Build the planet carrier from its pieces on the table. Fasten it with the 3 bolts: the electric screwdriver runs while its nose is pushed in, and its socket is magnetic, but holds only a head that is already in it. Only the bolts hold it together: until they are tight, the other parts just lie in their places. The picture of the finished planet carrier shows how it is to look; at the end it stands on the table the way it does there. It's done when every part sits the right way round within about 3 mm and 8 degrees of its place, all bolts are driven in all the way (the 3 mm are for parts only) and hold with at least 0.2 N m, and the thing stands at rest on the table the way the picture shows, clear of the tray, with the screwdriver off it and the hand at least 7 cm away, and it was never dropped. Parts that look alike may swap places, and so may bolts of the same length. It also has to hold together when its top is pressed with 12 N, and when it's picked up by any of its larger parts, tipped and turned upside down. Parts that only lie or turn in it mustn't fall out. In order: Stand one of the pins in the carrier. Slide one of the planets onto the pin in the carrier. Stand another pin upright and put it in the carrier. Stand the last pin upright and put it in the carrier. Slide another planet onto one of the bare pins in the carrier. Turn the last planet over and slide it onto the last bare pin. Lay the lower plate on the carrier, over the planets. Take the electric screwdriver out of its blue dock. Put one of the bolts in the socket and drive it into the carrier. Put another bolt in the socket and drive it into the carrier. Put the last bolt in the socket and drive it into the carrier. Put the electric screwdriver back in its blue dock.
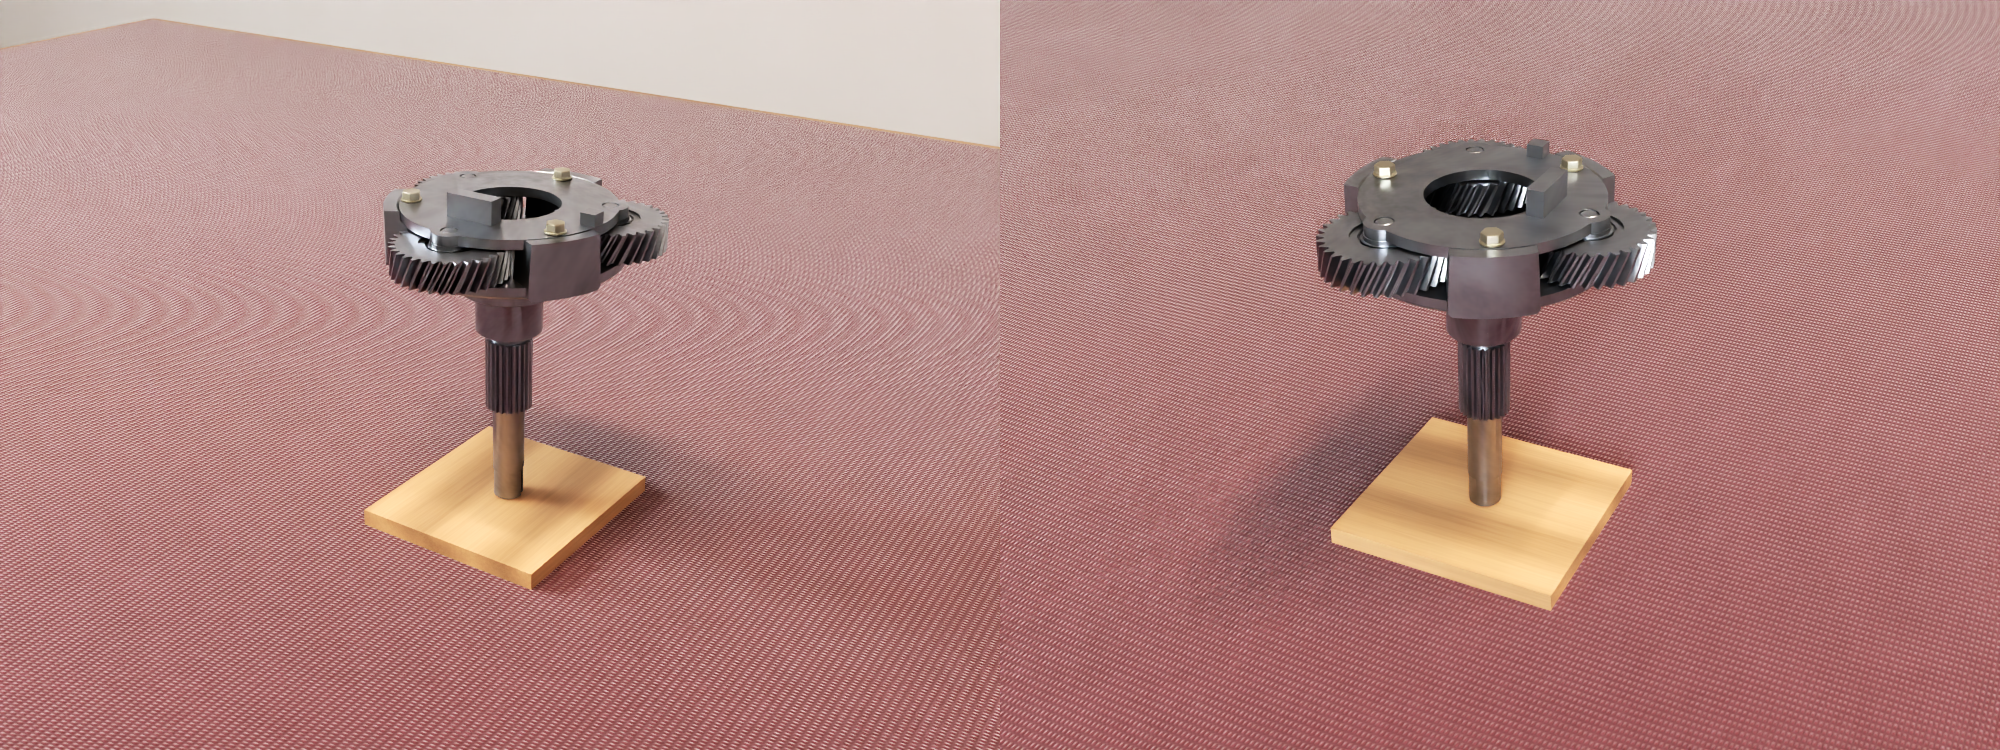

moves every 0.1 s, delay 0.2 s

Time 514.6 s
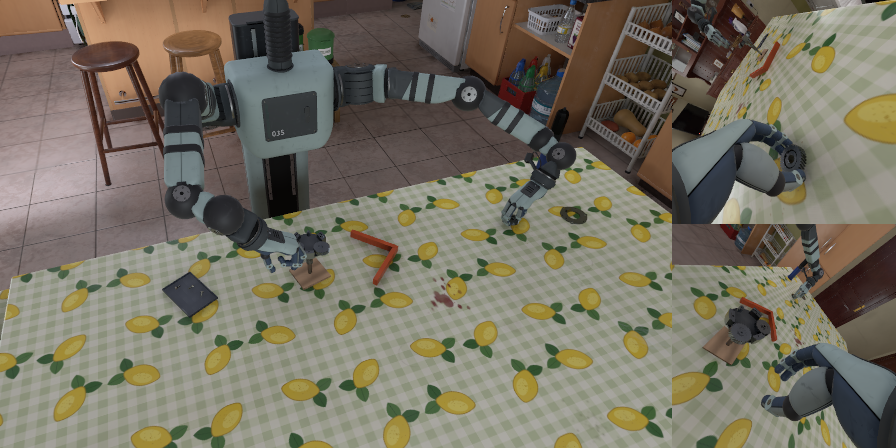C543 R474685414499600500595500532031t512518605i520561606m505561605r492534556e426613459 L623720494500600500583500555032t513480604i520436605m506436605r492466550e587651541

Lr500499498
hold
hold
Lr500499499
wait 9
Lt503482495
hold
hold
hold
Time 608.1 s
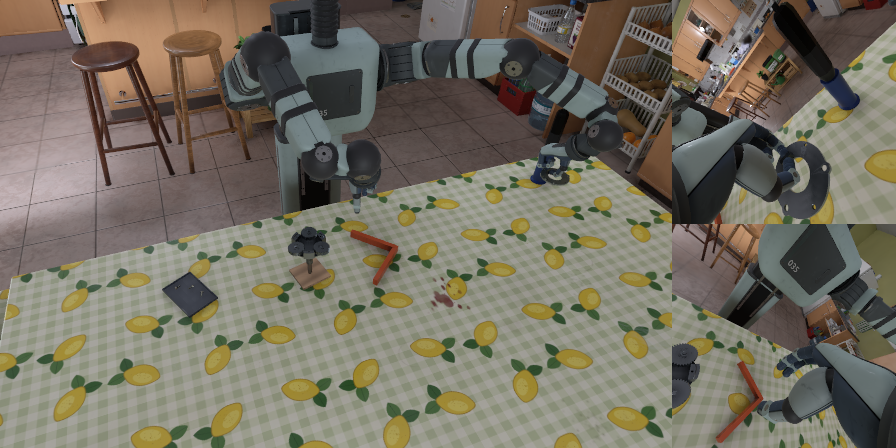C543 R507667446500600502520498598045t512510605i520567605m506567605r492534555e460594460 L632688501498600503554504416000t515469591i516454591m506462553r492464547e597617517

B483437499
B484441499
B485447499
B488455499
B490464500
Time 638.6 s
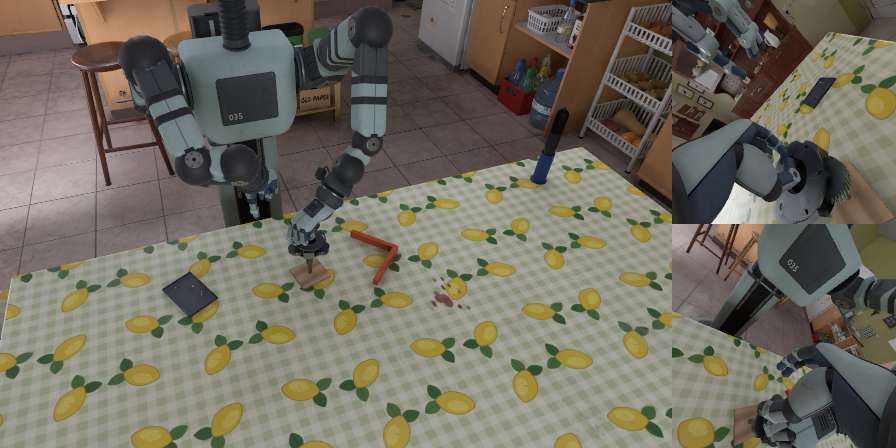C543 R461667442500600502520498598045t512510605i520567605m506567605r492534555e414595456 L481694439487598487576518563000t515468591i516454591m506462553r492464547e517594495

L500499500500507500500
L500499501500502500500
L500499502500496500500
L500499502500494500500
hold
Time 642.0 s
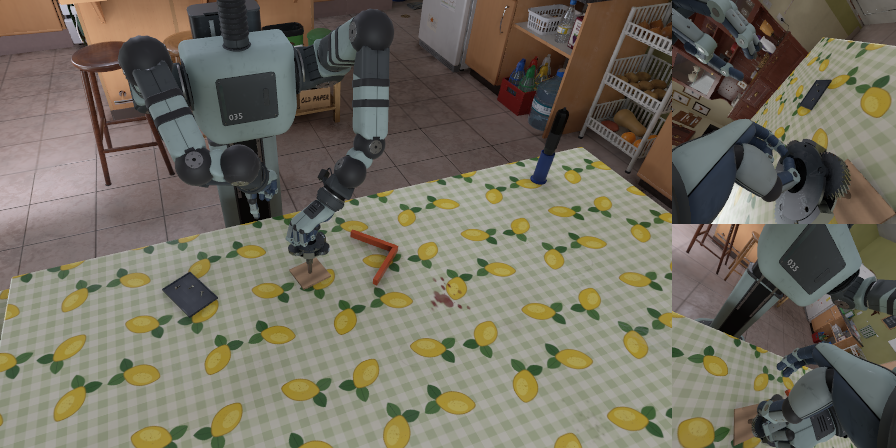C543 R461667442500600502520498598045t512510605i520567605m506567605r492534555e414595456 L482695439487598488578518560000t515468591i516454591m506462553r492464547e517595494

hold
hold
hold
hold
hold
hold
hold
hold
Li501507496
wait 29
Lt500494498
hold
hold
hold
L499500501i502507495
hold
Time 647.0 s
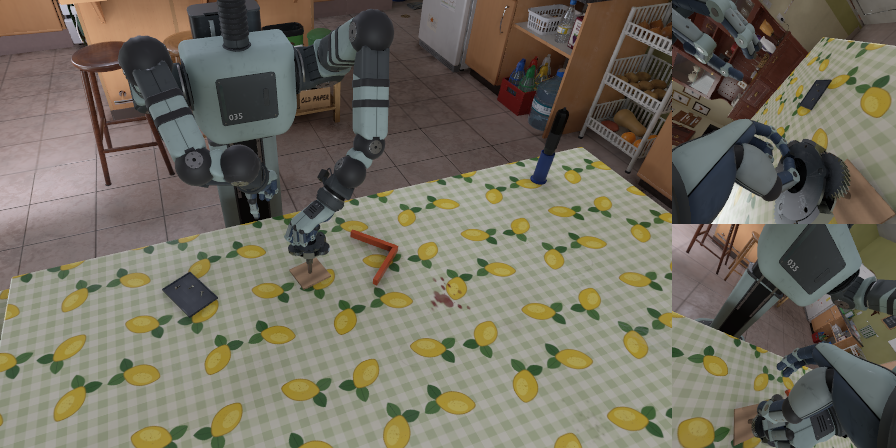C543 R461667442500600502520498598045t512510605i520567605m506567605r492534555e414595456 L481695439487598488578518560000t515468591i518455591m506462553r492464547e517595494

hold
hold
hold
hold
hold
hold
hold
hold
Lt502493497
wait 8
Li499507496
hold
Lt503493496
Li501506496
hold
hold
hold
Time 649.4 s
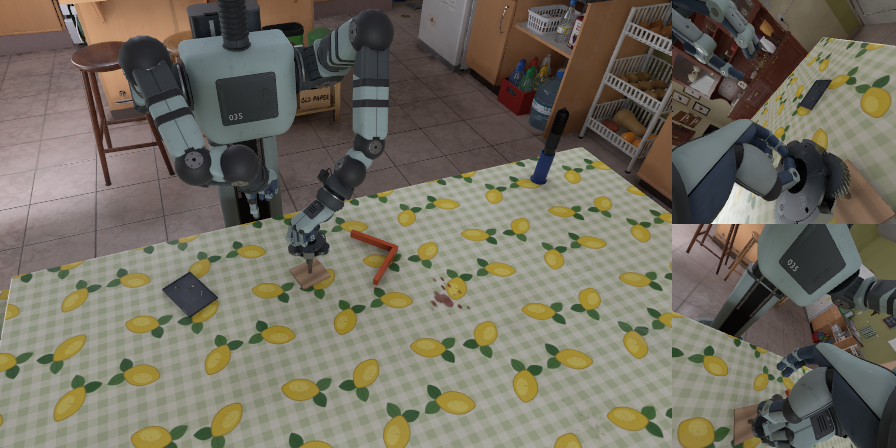C543 R461667442500600502520498598045t512510605i520567605m506567605r492534555e414595456 L481695439487598488578518560000t515468591i516454591m506462553r492464547e517595494

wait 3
L500498502
L500498502500501501500
L500498502
L500497502499501501500
L500497502499501501500
L500497502500501501500
L500499501
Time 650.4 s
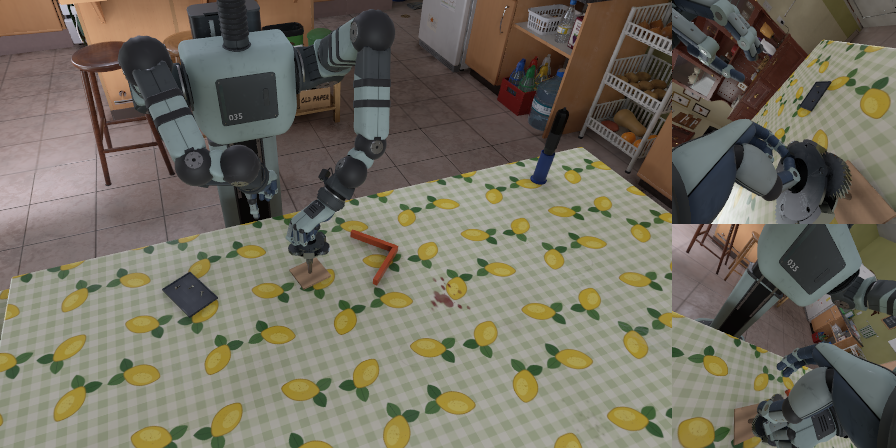C543 R461667442500600502520498598045t512510605i520567605m506567605r492534555e414595456 L481694439485598487579519558000t515468591i516454591m506462553r492464547e518595494

L499501501500500501500
L500502502500503501500
L501501502499506500500
hold
L500499502500499500500
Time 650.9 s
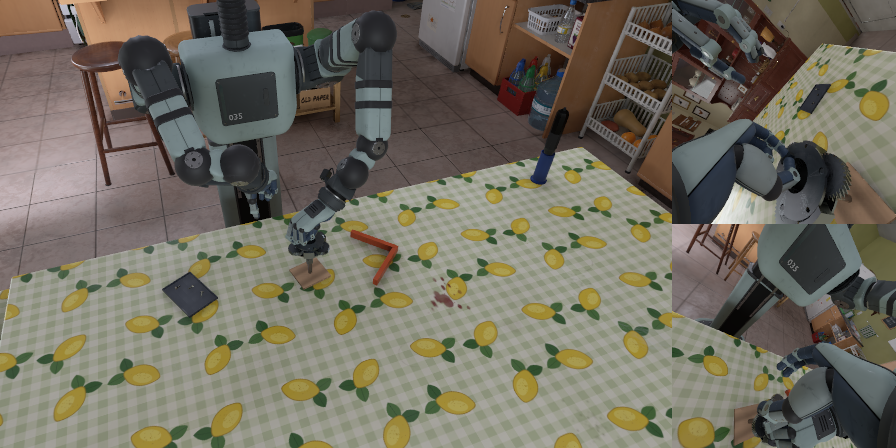C543 R461667442500600502520498598045t512510605i520567605m506567605r492534555e414595456 L481694440483598488581520556000t515468591i516454591m506462553r492464547e519596494

L500499502500494500500
L500499502500490500500
L499499501500492500500
hold
L499500501500503500500
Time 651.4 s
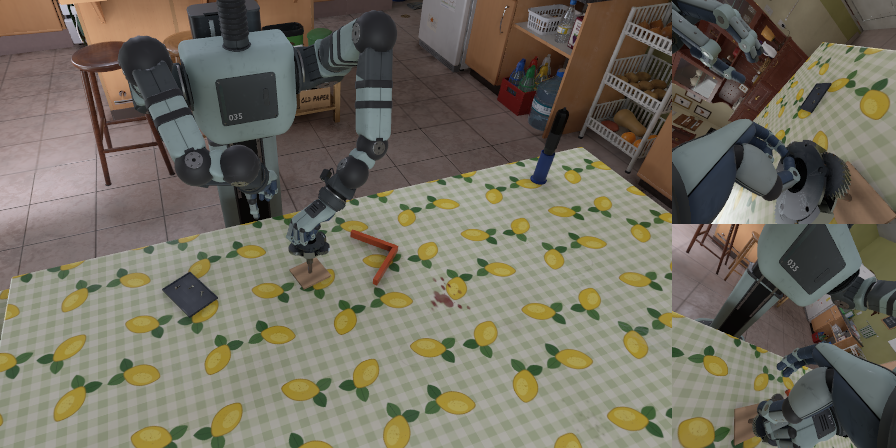C543 R461667442500600502520498598045t512510605i520567605m506567605r492534555e414595456 L482694440484598487577520561000t515468591i516454591m506462553r492464547e518595495

L498500501500508500500
L499499500500509500500
L499499500500506500500
L499499501500500500500t501494497
L500499502500495500500
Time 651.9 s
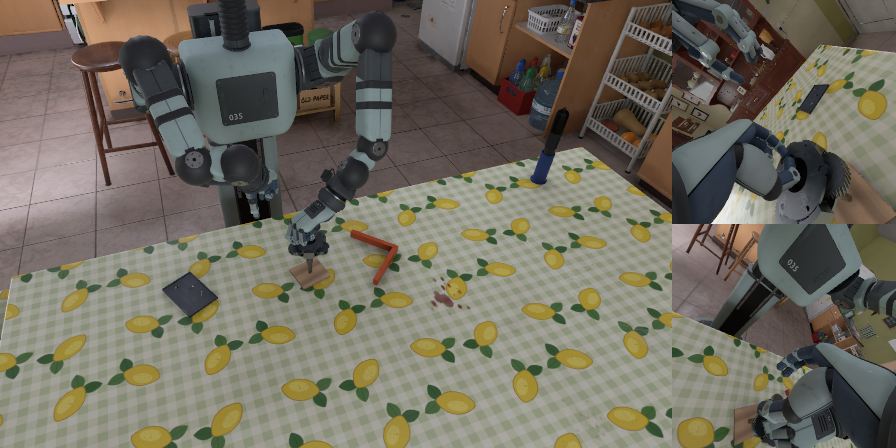C543 R461667442500600502520498598045t512510605i520567605m506567605r492534555e414595456 L481694440484598489582520554000t516468591i516454591m506462553r492464547e519596494

L500499502499492500500
L500499502499491500500
L500499502500495500500
L500500501500501500500
L500500501500507500500
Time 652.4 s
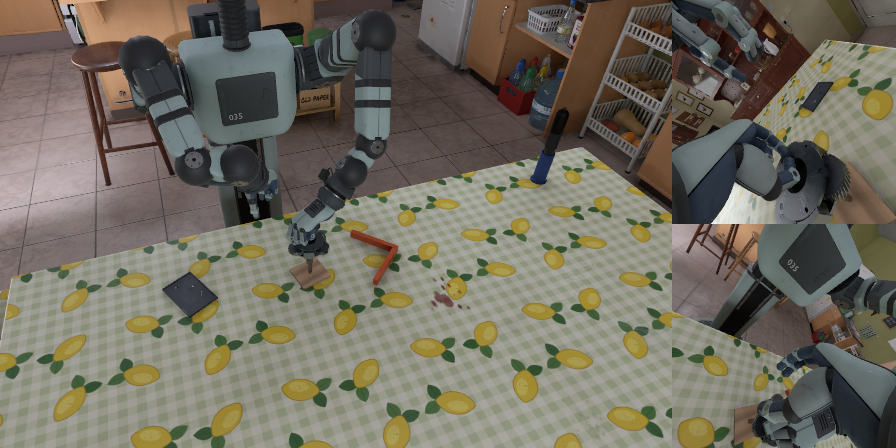C543 R461667442500600502520498598045t512510605i520567605m506567605r492534555e414595456 L481694440485598486576520562000t515468591i516454591m506462553r492464547e518595495

L500500501500510500500
L499500500500507500500
hold
L498499501500497500500
L498499501500492500500
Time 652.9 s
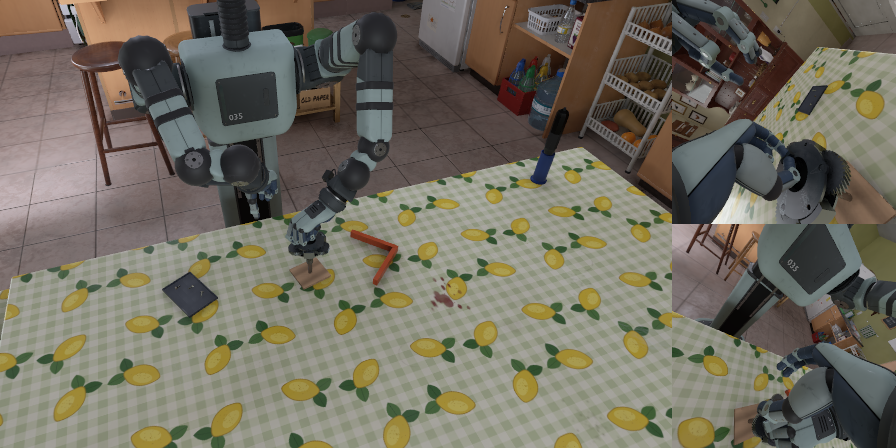C543 R461667442500600502520498598045t512510605i520567605m506567605r492534555e414595456 L481694440483598489582520554000t515468591i516454591m506462553r492464547e519596494

L499499501500491500500
L499500501500493500500
L500500501499499500500
L501500501499505500500
L501500501500505500500
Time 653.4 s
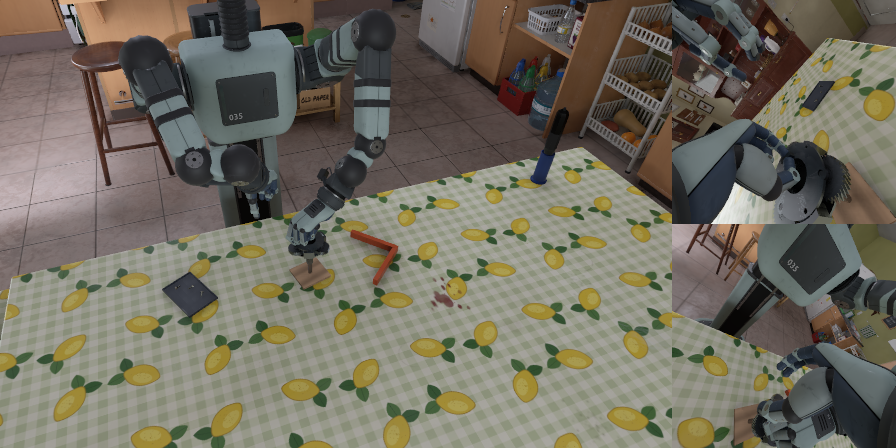C543 R461667442500600502520498598045t512510605i520567605m506567605r492534555e414595456 L481694440485598487576520562000t515468591i516454591m506462553r492464547e518595495

hold
L500499501500501500500
hold
hold
hold
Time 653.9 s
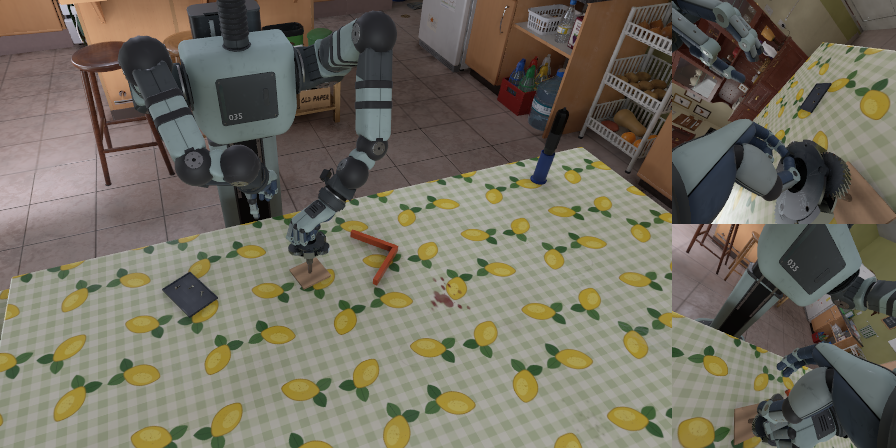C543 R461667442500600502520498598045t512510605i520567605m506567605r492534555e414595456 L481694440484598488579520558000t515468591i516454591m506462553r492464547e519596494

hold
hold
L500500501
hold
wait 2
L500500502
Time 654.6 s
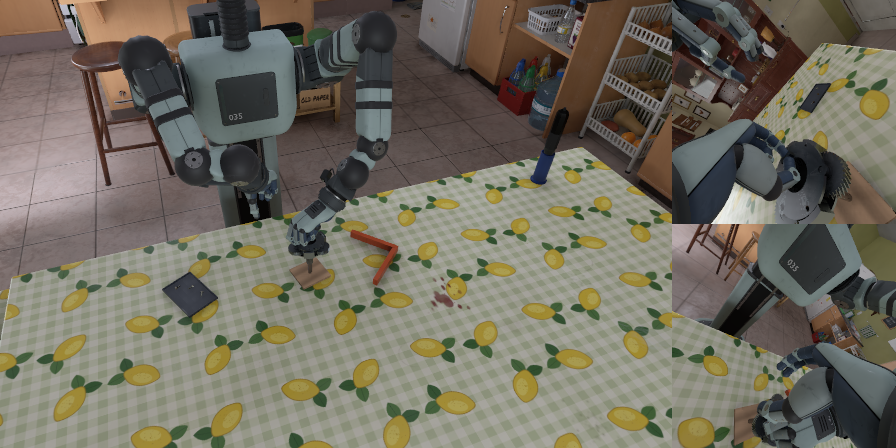C543 R461667442500600502520498598045t512510605i520567605m506567605r492534555e414595456 L481694440484598488579520558000t515468591i516454591m506462553r492464547e519596494

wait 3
L499500502
hold
L499499501t501494497i502507496
hold
L500500500i501507496
hold
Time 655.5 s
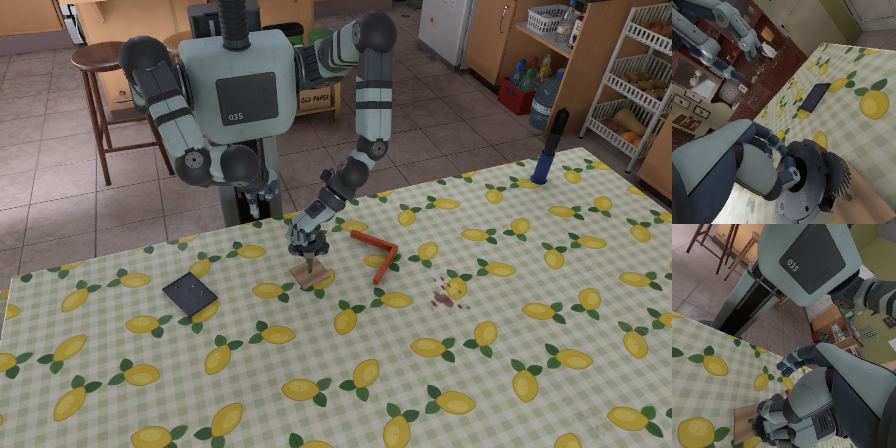C543 R461667442500600502520498598045t512510605i520567605m506567605r492534555e414595456 L481694440484598488579520558000t516468591i518454591m506462553r492464547e519596494

L501499501
hold
L500500502
hold
hold
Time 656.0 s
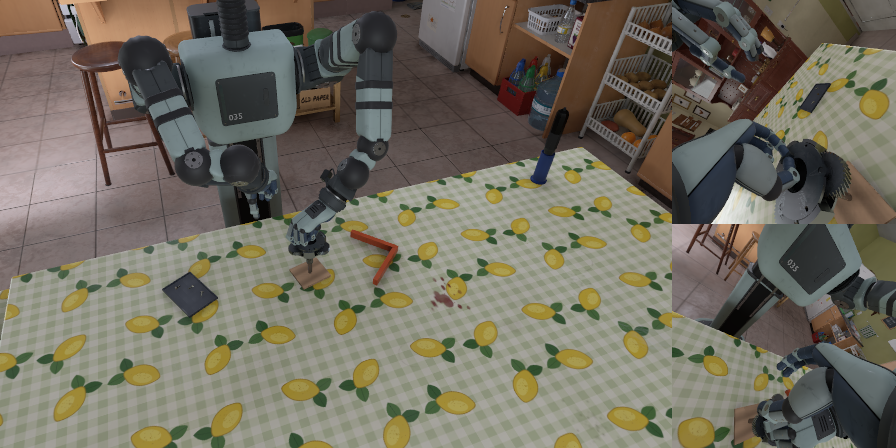C543 R461667442500600502520498598045t512510605i520567605m506567605r492534555e414595456 L482695440484598488579520558000t515468591i516454591m506462553r492464547e519596494

hold
L499499501
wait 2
Li501507495
Le497501497
hold
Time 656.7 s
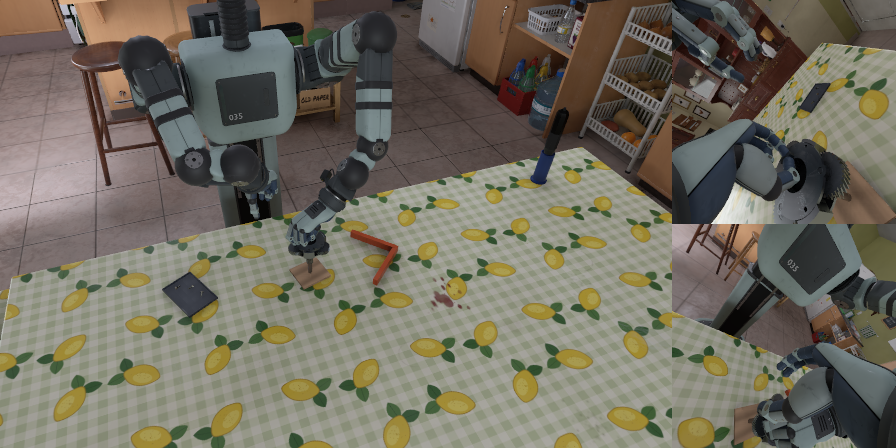C543 R461667442500600502520498598045t512510605i520567605m506567605r492534555e414595456 L481695440484598488579520558000t515468591i516454592m506462553r492464547e519596494

hold
hold
hold
hold
hold
hold
hold
hold
hold
hold
hold
hold
hold
hold
hold
hold
Lt502494497
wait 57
Lt501496498i500504497
Lt500499500i500501500
Lt500501500i500499500
hold
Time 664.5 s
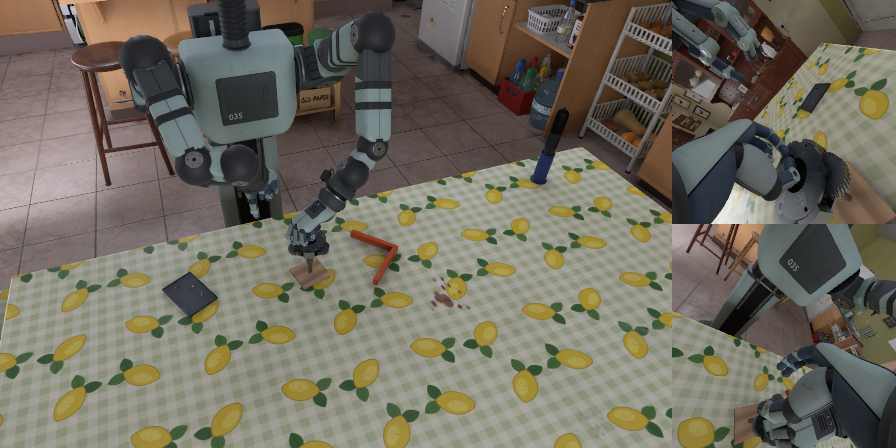C543 R461667442500600502520498598045t512510605i520567605m506567605r492534555e414594456 L481695440484598488579520558000t515468591i517454591m506462553r492464547e518596494

Lt500502500i500498500
Lt500503500i500498500
Lt500506500i500495500
Lt500508500i499495500m500501504r500501504
Lt500508500m500500505
Lt500507501m500500505r500501504
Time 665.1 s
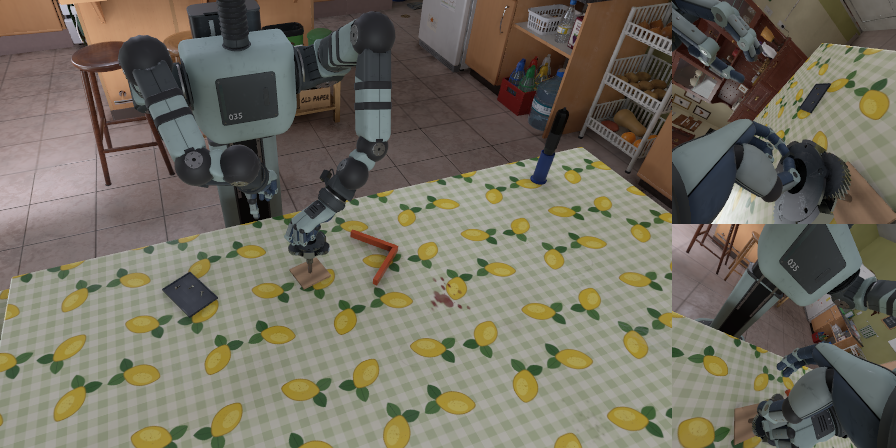C543 R461667442500600502520498598045t512510605i520567605m506567605r492534555e414594456 L481695440484598488579520558001t515470590i517450591m506462553r492464547e518596493

Lt500506501i499499500m500500505r500501505
Lt500501500m500500504
L500500501t500499500m500501504
Lr500500502
Lt500498500
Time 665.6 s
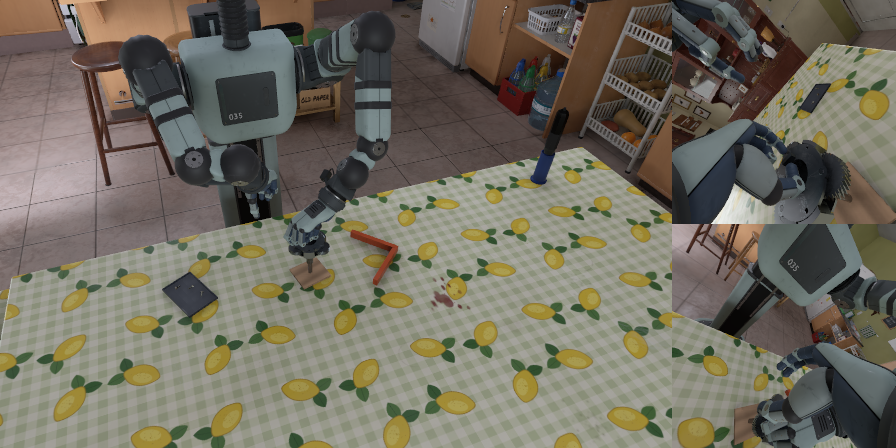C543 R461667442500600502520498598045t512510605i520567605m506567605r492534555e414594456 L481694440484598488579520558009t515476590i515447591m506463561r492466554e518596494

hold
hold
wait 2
L500497501
L500495501
L500490501
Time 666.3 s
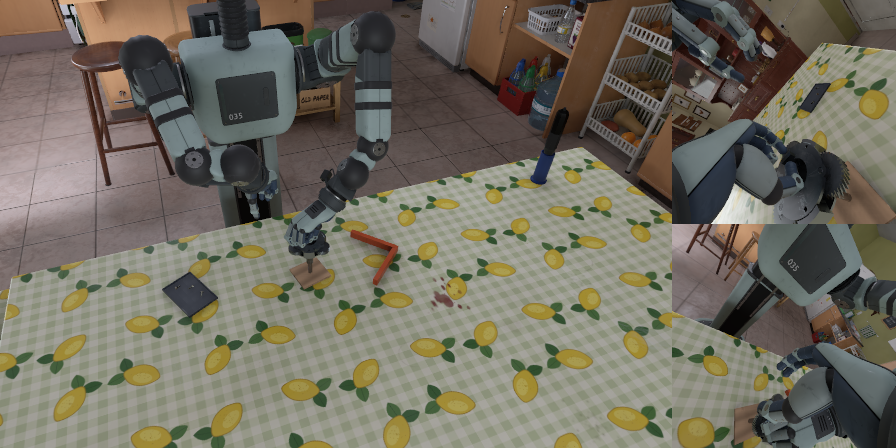C543 R461667442500600502520498598045t512510605i520567605m506567605r492534555e414594456 L482694440484598488579520558007t515474590i515447592m506464562r492466556e518596494

L500486501
L500483501
L500482501
L499485501
L499490501
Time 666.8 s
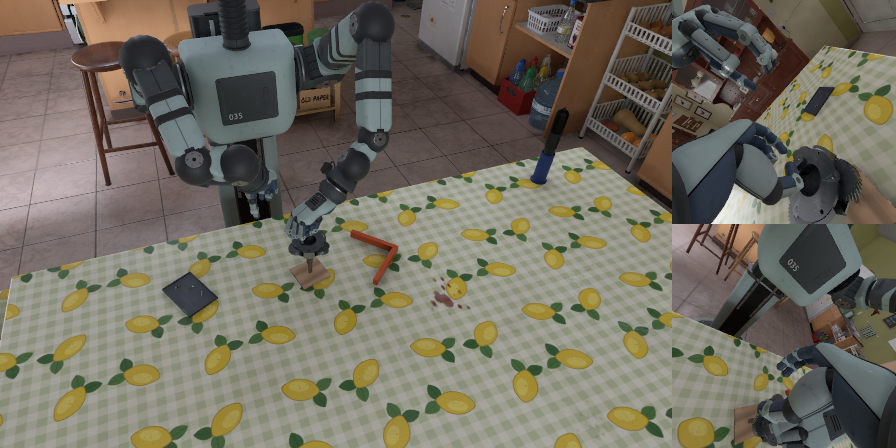C543 R461667442500600502520498598045t512510605i520567605m506567605r492534555e414594456 L482687440484598488579520558007t515474590i515447592m506464562r492466556e517591497

L499495501
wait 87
Lt500500501i500499501
Lt500505506i499493508m499499508r500501503
Lt499517513i500480514m498492525r499501518
Lt500526513i501471511m498469539r498481540
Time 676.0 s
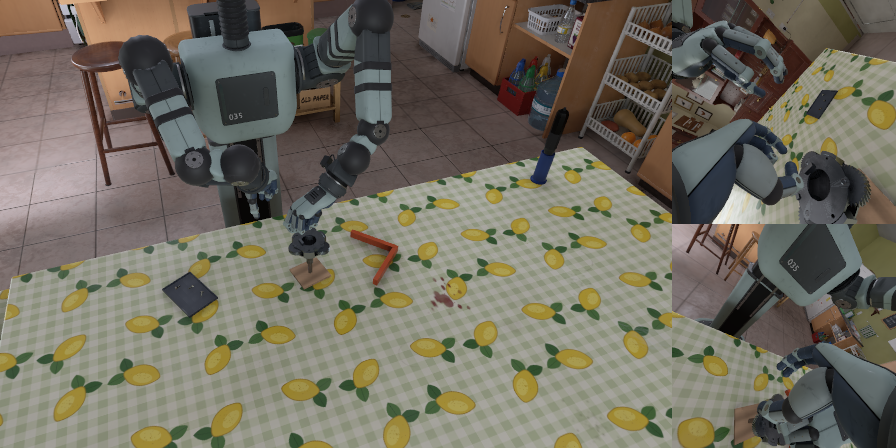C543 R461667442500600502520498598045t512510605i520567605m506567605r492534555e414594456 L482685440484598488579520558007t515475591i515446592m506464563r492466556e517589499

Lt499528507i503475504m498451533r497451542
Lt499520501i503484499m500455517r499449527
Lm501476503r500462507
Lt499505499m500490500r500483499
Lm500496500r500492499
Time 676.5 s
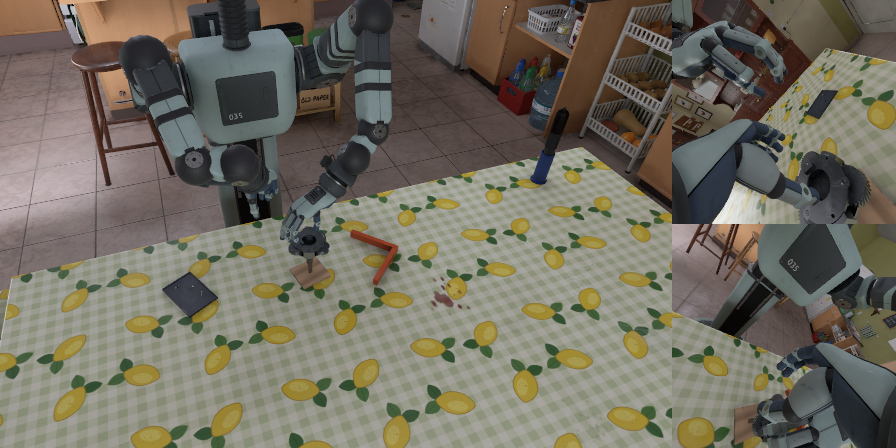C543 R461667442500600502520498598045t512510605i520567605m506567605r492534555e414594456 L482685440484598488579520558080t514507604i517413605m503416606r489422604e517589499

hold
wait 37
L500498500
L503494500499497501500
L507489500498494503500t500499500i500501500m500501500r500501500
L514481499497490506500
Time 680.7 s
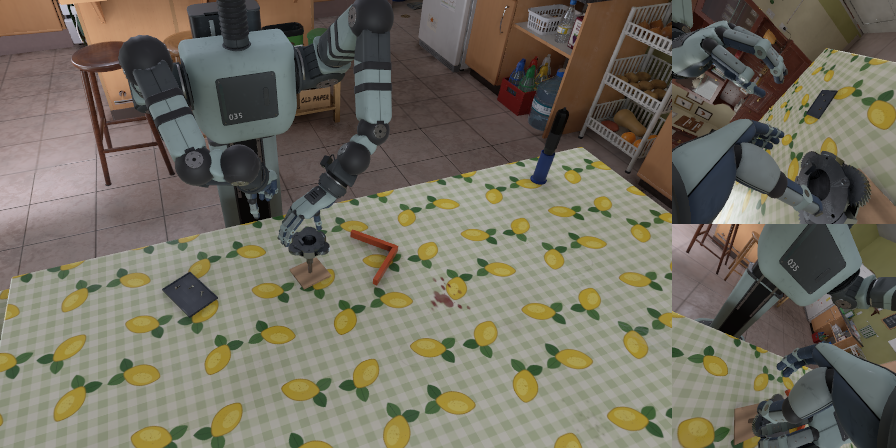C543 R461667442500600502520498598045t512510605i520567605m506567605r492534555e414594456 L482684440484598487579521558081t513510603i517411604m503411605r490410602e517589499

L521473497495485509500i500501501
L527466497494482510500t500499501i500501501m500502500r500502500
L530463497494480511500i500502501m500502500
L531462497494480512500m500502500
L532463498493480512500t500498501
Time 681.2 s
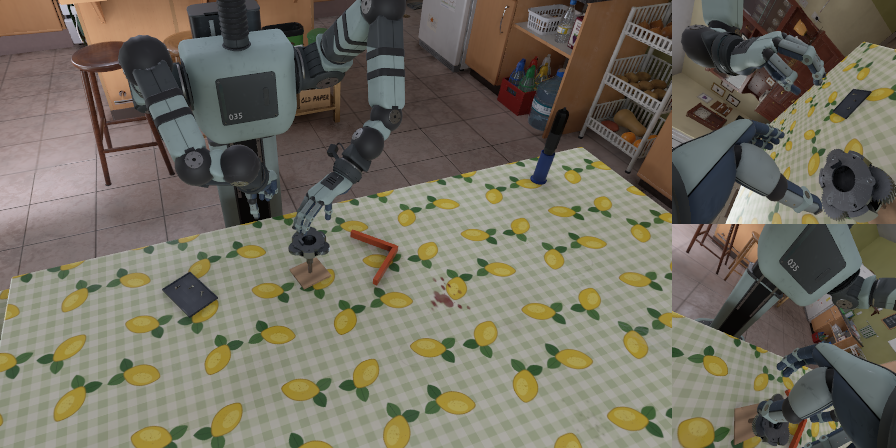C543 R461667442500600502520498598045t512510605i520567605m506567605r492534555e414594456 L492671438475593474558536573081t513509604i517412605m503412605r490412603e527583512

L532464500493481511500t500497501i500501500r500501500
L532464502494482511500t500491502i500504501m500502500r500502500
L533466503494482512500t500481503i500510502m500506500
L534469504494481512500t500476502i500512502m500507500r500503500
L536471505494481512500t501473499i500515502m500509500
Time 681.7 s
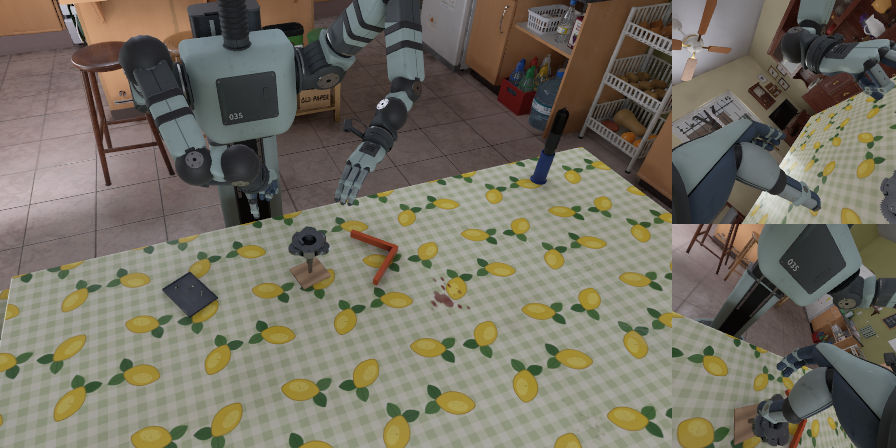C543 R461667442500600502520498598045t512510605i520567605m506567605r492534555e414595456 L510651437468583453520554582075t513503605i517416606m503415605r490414602e534580531

L537471505493482511500t501483498i500510500m500506500r500502500
L538473507493481511500t500497498i500503499m500503500
L538475509493481512500t499512499i500502498m500510500r500514500
L539480511493481512500t499516499i500497498m500505500r500511500e498498515
L541486513492481512500t499511499i500499499m500505500r500511499e488491501
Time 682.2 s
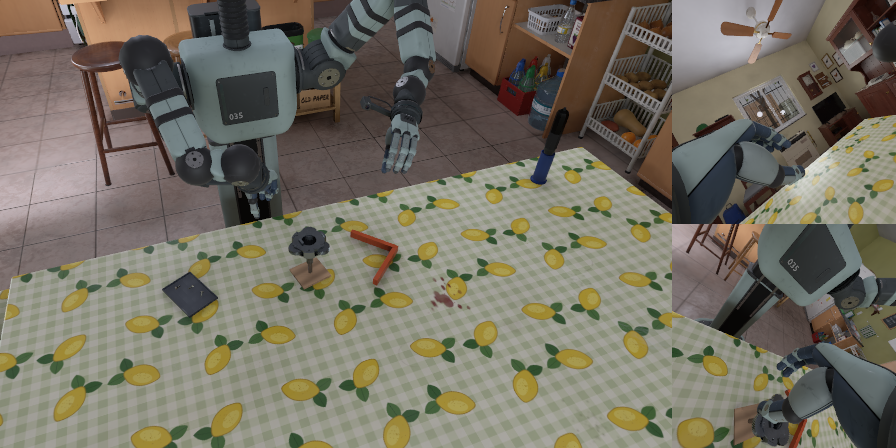C543 R461667442500600502520498598045t512510605i520567605m506567605r492534555e414595455 L530636439471569433479563574037t514477605i517432607m503424605r490418602e538580546

L542491516492481512500t500508499i500495499m500498499r500501500e489492495
L543496517492480512500t500503500i500499500m500499500r500501500e497498497
L544499520491480511500t500505500i500496500m500496500r500496500e501501496
L544501522491481511500t500501500i500499500m500499500r500499500e498500489
L542502523491481511500t500504500i500496500m500496500r500496500e495498482
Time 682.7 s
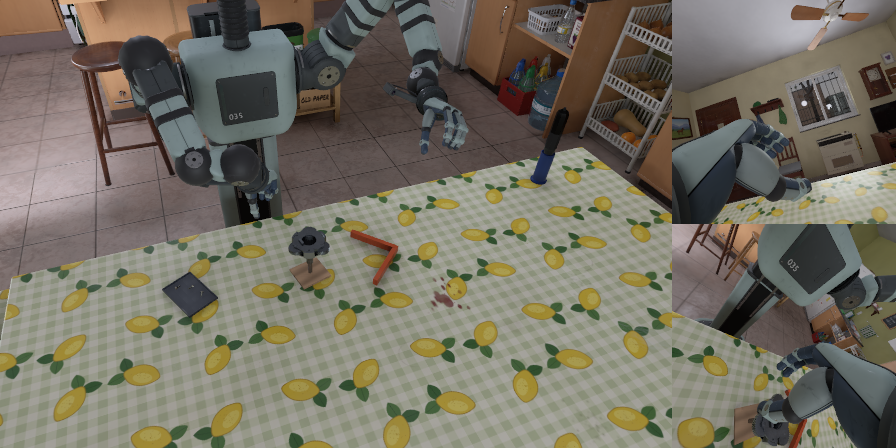C543 R461667442500600502520498598045t512510605i520567605m506567605r492534555e414595455 L554630446484552416441563550051t513492604i517429605m503429605r490429602e534577547

L539502524491481510500t500502500i500499500m500499500r500499500e493498477
L538501526491481509500t500504500i500496500m500497500r500496500e492498475
L538500528491481509500t500502500i500499500m500499500r500498500e491498473
L538502529491482509500i500499500e490500470
L536505529491482508500t500499500r500501500e491503470
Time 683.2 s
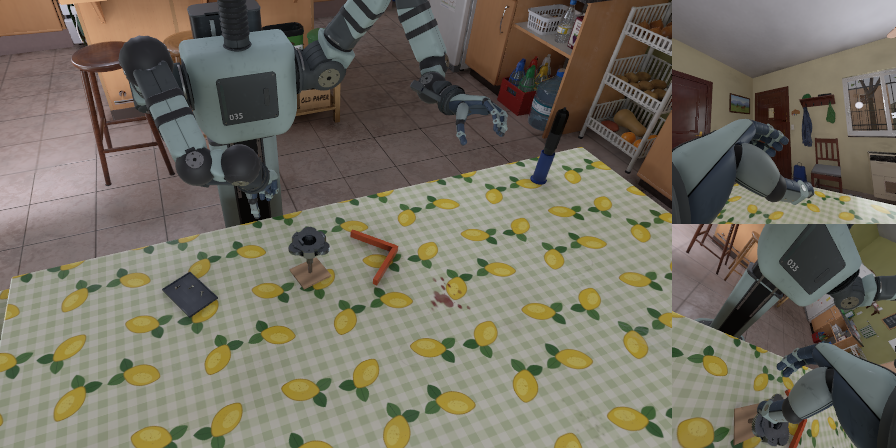C543 R461667442500600502520498598045t512510605i520567605m506567605r492534555e414595455 L577631460508536407418555515059t512496605i517425606m503425605r490424602e530576536

L533508529491482507500t500499500e499505483
L531511530491483506500m500501500
L530515534491483506500t500497500i500501500
L528517534492484506500t500492500i500504500m500503500e520508523
L517511523495490504500t501500500i500501500m500501500e506504503
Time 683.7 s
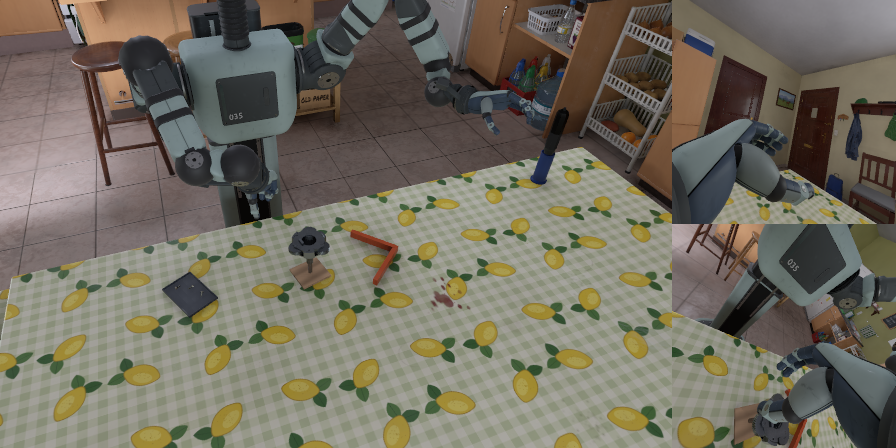C543 R461667442500600502520498598045t512510605i520567605m506567605r492534555e414595456 L597635475533523409412542479059t512496605i517425606m503425605r490425602e533578532

L505504509498496501500t500502500e489500476
Lm500499500e480499463
Le480502463
Le481505465
Le482508467
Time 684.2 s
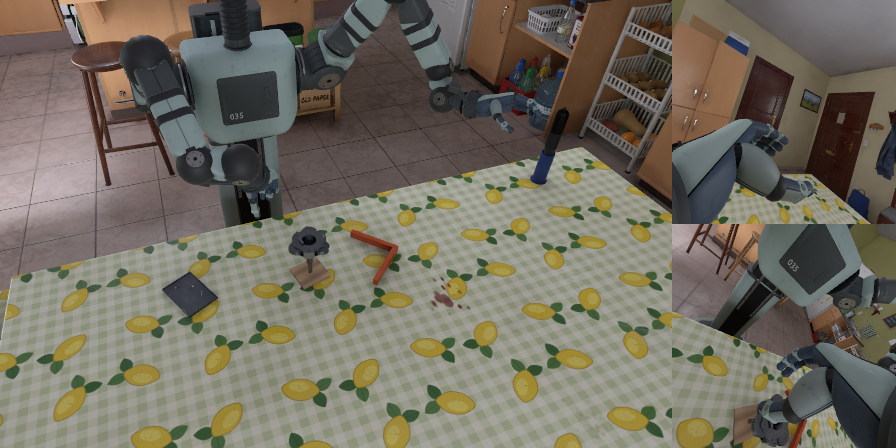C543 R461667442500600502520498598045t512510605i520567605m506567605r492534555e414595455 L604639483543519412414537466057t513495605i517426606m503426605r490425602e528580520

Le483510470
Le484511473
Le486513475
Le487514477
Le488516478
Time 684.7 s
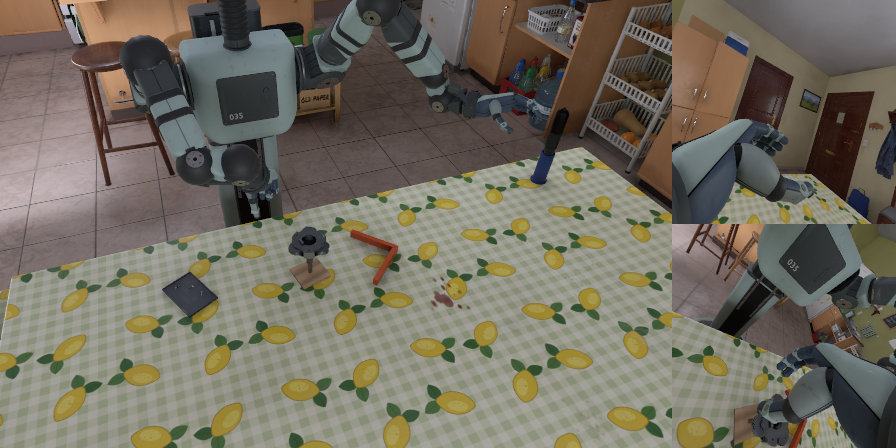C543 R461667442500600502520498598045t512510605i520567605m506567605r492534555e414595456 L604639483543519412414537466057t513495605i517426606m503426605r490425602e518586502

Le489518479
Le490520480
Le490523480
L503501505499498501500r500501500e499516489
L513509517496492503500e525493514
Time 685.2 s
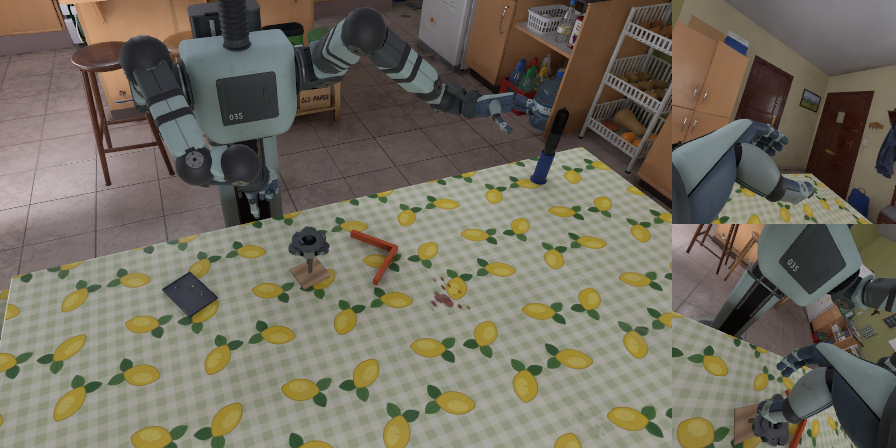C543 R461667442500600502520498598045t512510605i520567605m506567605r492534555e414595456 L604639483543520412414537466057t513495605i517426606m503426605r490425602e511598489

L523517530492486504500e549478538
L526522536491484504500
L525525537492484503500e557500546
L522526535493484503500
L519526534493484502500e545523531
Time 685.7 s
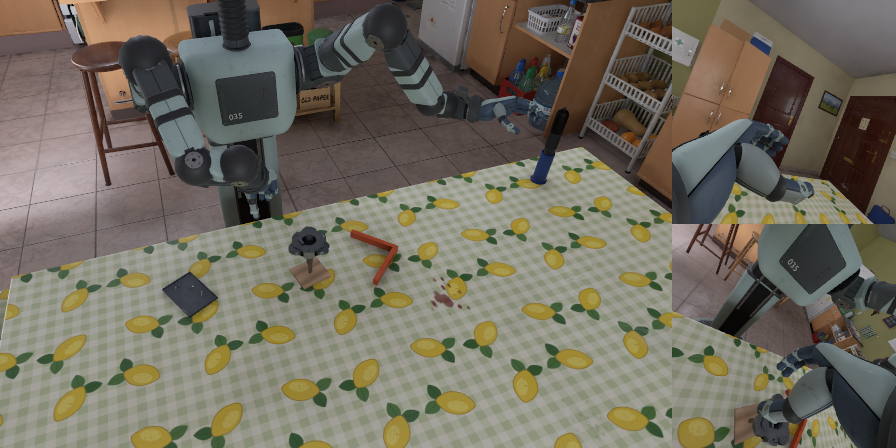C543 R461667442500600502520498598045t512510605i520567605m506567605r492534555e414595456 L614647496559514420420527446057t513495605i517426606m503426605r490426602e533594507

L517525535492484502500
L517524536493484502500e526529513
L516524537493484502500e518529505
L513524537493484501500
L511525538494484500500
